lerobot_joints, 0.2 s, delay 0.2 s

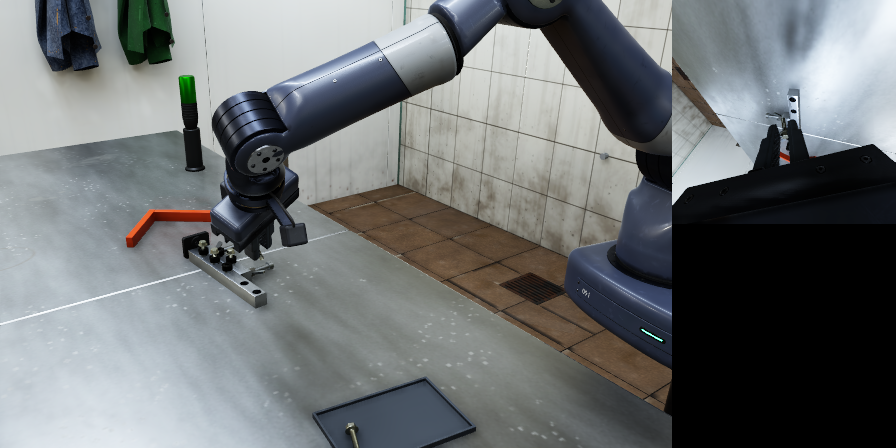R joints 6 58 53 -34 77 64, 624 -179 869, -14 -54 -83, 83 40 -40, 14. Torso joints 430. Base. Camera 814 557 1218, -35 -85 -39, -92 38 0
{"j1.pos": 5.7, "j2.pos": 58.0, "j3.pos": 52.9, "j4.pos": -34.4, "j5.pos": 77.1, "j6.pos": 63.7, "grip.pos": 12, "t1.pos": 430.0, "forward.pos": 0.0, "left.pos": 0.0, "turn_left.pos": 0.0}

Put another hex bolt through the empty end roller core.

{"j1.pos": 12.7, "j2.pos": 62.2, "j3.pos": 46.5, "j4.pos": -34.2, "j5.pos": 73.5, "j6.pos": 85.0, "grip.pos": 0, "t1.pos": 430.0, "forward.pos": -0.1, "left.pos": 0.2, "turn_left.pos": 0.0}
